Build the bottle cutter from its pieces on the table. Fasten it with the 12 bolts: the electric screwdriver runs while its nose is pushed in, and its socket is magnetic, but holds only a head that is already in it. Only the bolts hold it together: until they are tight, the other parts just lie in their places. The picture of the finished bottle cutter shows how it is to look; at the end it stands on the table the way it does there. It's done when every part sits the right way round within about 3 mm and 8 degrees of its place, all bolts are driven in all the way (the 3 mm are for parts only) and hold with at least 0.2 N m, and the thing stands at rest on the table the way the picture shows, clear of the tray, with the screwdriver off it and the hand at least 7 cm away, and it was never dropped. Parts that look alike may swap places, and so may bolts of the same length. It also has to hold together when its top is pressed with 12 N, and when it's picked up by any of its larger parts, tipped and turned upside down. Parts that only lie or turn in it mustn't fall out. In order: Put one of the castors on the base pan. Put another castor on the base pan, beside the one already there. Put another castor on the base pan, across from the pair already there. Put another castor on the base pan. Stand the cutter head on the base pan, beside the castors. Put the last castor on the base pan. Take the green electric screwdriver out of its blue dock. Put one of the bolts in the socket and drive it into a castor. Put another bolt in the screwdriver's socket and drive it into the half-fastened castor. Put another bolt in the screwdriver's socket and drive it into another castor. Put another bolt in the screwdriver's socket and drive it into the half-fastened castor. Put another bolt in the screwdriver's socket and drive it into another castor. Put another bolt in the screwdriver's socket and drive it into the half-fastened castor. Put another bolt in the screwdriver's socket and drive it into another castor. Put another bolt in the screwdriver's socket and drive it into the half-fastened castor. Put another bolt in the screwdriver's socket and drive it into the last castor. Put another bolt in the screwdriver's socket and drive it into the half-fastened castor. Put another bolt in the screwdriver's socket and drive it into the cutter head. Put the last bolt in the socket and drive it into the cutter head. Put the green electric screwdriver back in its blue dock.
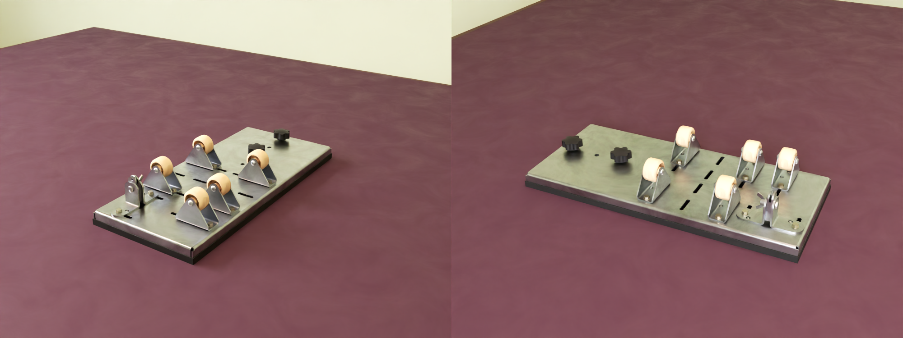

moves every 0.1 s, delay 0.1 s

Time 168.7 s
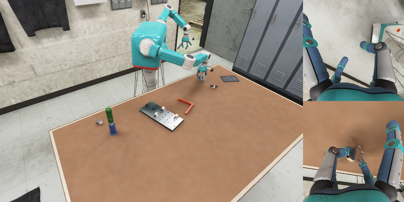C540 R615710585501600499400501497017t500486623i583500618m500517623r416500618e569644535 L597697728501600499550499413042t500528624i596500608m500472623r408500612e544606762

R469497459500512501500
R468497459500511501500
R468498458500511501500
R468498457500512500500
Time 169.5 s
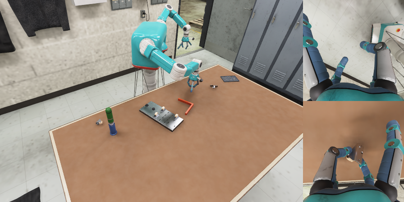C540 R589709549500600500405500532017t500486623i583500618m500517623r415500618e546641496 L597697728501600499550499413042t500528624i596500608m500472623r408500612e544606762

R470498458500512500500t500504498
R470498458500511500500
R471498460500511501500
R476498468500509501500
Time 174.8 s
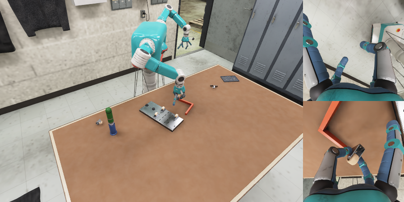C540 R552697495511598517417500556017t500486623i583500618m500516623r415500617e487608477 L597697728502600499550499413042t500528624i596500608m500472623r408500612e544606762

R473498455500501500500
R473498455
R472499455499501500500
R472499456
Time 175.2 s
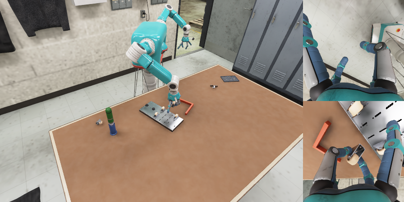C540 R541697476512598517418500558017t500486623i583500618m500516622r415500617e480601480 L597697728502600499550499413042t500528624i596500608m500472623r408500612e544606762

R472498456
R473499457500500500500
R475501458500501500500
R481509470
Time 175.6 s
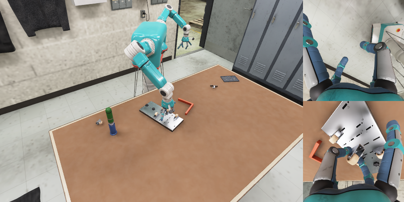C540 R529697457512598517419500559017t500486623i583500618m500516622r414500617e478599481 L597697728502600499550499413042t500528624i596500608m500472623r408500612e544606762

R490518486
R497520496499500500500
R500514499
R500508500
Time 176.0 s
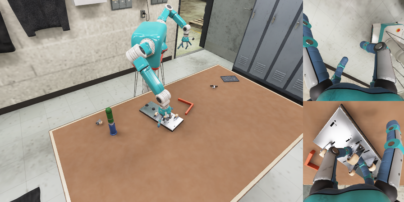C540 R525705451512598516419500559017t500486623i583500618m500516623r414500617e480603479 L597697728502600499550499413042t500528624i596500608m500472623r408500612e544606762

R500504500
R500502501
hold
hold
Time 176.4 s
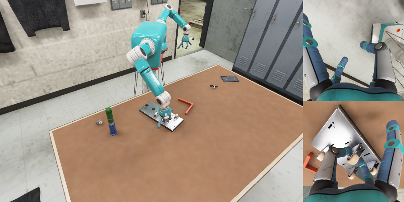C540 R526707451512598516419500559017t500486623i583500618m500516622r414500617e480605478 L597697728502600499550499413042t500528624i596500608m500472623r408500612e544606762

hold
Rm500494498
hold
hold
hold
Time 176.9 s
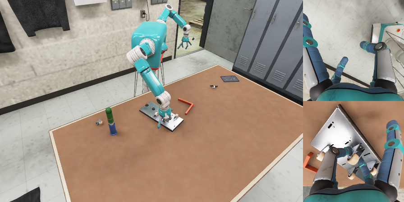C540 R526707451512598516419500559017t500486623i583500618m500516623r414500617e480605478 L597697728502600499550499413042t500528624i596500608m500472623r408500612e544606762

hold
hold
hold
Rm500493497
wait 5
R499501499503503498500
R498504499507507495500
R498505498507508494500
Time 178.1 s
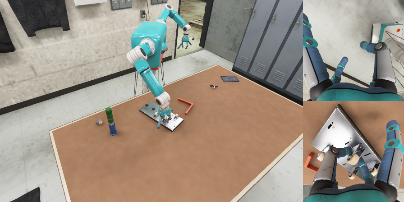C540 R525708451515597519421500562017t500486623i583500618m500516623r414500617e481606478 L597697729502600499550499413042t500528624i596500608m500472623r408500612e544606762

R500503498504505496500
R500502500
R500501501
hold
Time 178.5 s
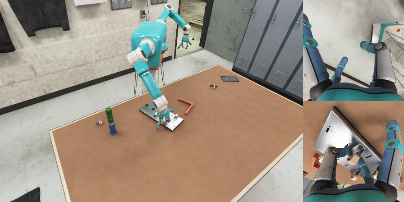C540 R526710451521595523425500566017t500486623i583500618m500516623r414500617e481608477 L597697728502600499550499413042t500528624i596500608m500472623r408500612e544606762

R499500500
hold
R500499500
R500499500
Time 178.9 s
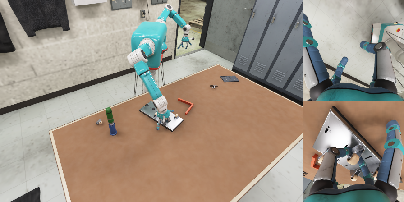C540 R525710451520595523425500566017t500486623i583500618m500516623r414500616e481608477 L597697728502600499550499413042t500528624i596500608m500472623r408500612e544606762

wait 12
Rm500494497
Rt500502499m500497499r499500499
Rt500499500m500501500r499500500
Rt500498500m500502500
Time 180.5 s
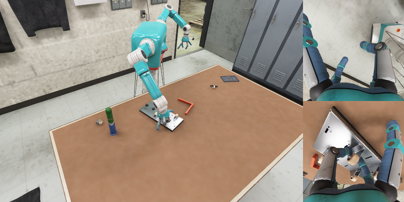C540 R525710451520595523425500566017t500486623i583500618m500516623r414500617e481608477 L597697728502600499550499413042t500528624i596500608m500472623r408500612e544606762

Rt500497500m500503500r499500499
Rt500496500m500504500
Rt500490500i504500497m500509500r497500498
Rt500489500i509500494r494500495
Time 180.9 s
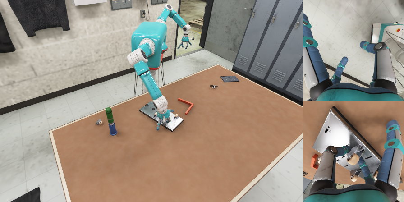C540 R526710451520595523425500566025t500482623i583500618m500520623r413500616e481608477 L597697728502600499550499413042t500528624i596500608m500472623r408500612e544606762

Ri509500494m500507500r493500495
Ri508500495
Ri506500495r494500495
R500493500r497500497
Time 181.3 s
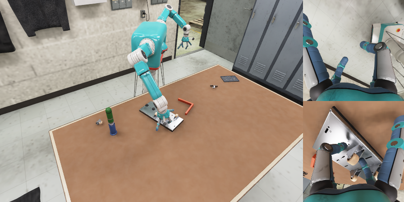C540 R526710451520595523425500566042t500472623i593500612m500527623r408500612e481608477 L597697728502600499550499413042t500528624i596500608m500472623r408500612e544606762

R500486500r497500497
R500481500r498500498
R499480500i501500499
R499482500
